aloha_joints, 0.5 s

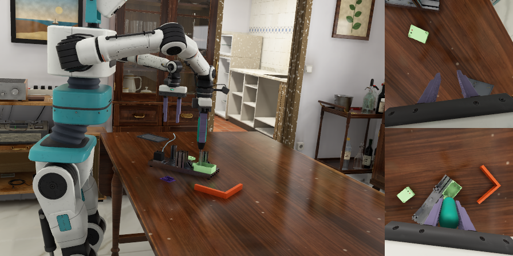R joints 105 2 -122 74 -66 65 -117, 499 4 917, 1 0 -100, 0 -100 0, 37. L joints 76 79 -86 111 -96 82 -72, 390 400 906, 0 0 -100, -97 25 -1, 50. Torso joints 399. Base. Camera 319 -1539 1292, 9 97 -21, 99 -8 7
[1.335, 1.379, -1.499, 1.933, -1.673, 1.435, -1.265, 0.39, 1.829, 0.028, -2.128, 1.291, -1.147, 1.138, -2.044, 0.29, 0.399, 0.000, 0.000, 0.000]

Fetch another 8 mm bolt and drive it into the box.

[1.335, 1.377, -1.499, 1.930, -1.672, 1.435, -1.266, 0.39, 1.819, 0.022, -2.132, 1.282, -1.152, 1.131, -2.045, 0.00, 0.399, 0.000, 0.000, 0.000]
